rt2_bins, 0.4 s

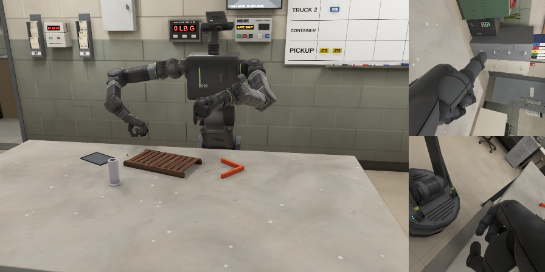R 302 -355 40, -1 5 -100, -29 95 5, 3, tips 18 34 106, 18 60 108, 6 43 74, -10 40 66, -21 39 59. L 760 5 354, 23 -93 29, -81 -2 59, 0, tips 68 -94 80, 22 -38 70, 5 -32 59, -11 -31 59, -28 -41 71. Base. Camera 1979 253 618, -94 -15 -31, -15 99 -1

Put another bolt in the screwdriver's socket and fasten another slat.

0 128 128 128 128 128 128 248 128 128 128 128 128 128 128 128 128 128 128 128 128 128 128 128 128 128 127 128 128 255 128 128 128 128 128 128 128 128 128 128 128 128 128 128 128 126 79 156
